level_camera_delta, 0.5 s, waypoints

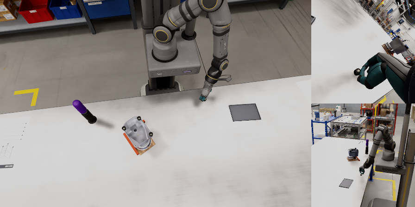R 237 858 469, 0 100 0, -59 0 -81, 0, tips 15 35 90, 16 42 91, 6 37 59. Base. Camera 870, -4 89 46, 100 4 0

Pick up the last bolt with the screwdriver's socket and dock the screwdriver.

R492486505500500500500t504521483i505481483m500500495 B500500500
